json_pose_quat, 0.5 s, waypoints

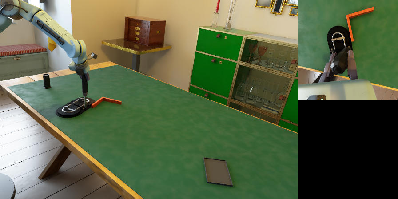R 582 -315 191, 41 16 -90, 37 -93 0, 28. Base. Camera -98 -1344 640, 69 59 -42, 67 -73 8
{"arm": {"position": [0.582, -0.315, 0.191], "rotation": [0.043, -0.957, -0.185, -0.221], "gripper": 0.028}, "base": [0.000, 0.000, 0.000]}

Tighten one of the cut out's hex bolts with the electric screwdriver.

{"arm": {"position": [0.583, -0.314, 0.185], "rotation": [0.042, -0.957, -0.185, -0.219], "gripper": 0.001}}
